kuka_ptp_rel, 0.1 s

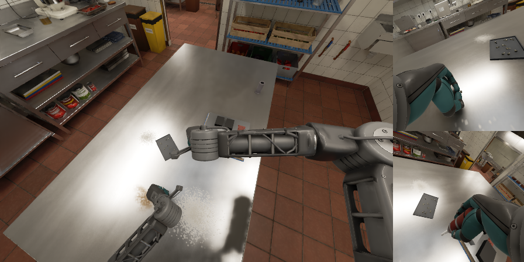R joints 94 27 -97 117 56 -77 84, 464 19 975, -5 1 -100, 98 21 -5, 27, tips 14 26 124, 23 67 125, 5 68 126, -11 43 56. L joints -16 21 -40 128 -37 -102 108, 323 175 756, 23 -8 -97, -38 -92 -1, 0, tips 18 -36 106, 19 -54 108, 7 -45 63, -10 -43 56. Torso joints 327. Base. Head 1 58. Camera 228 1 1476, 52 1 -85, 1 -100 0

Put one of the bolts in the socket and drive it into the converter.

R: GRIP(12.2)
L: GRIP(5.1)
L: SET_thumb({thumb_x 0.0, thumb_y -1.2, thumb_z -0.1})
L: SET_middle({middle_x 0.0, middle_y 0.6, middle_z 2.7})
L: SET_ring({ring_x 0.0, ring_y 0.1, ring_z 1.7})
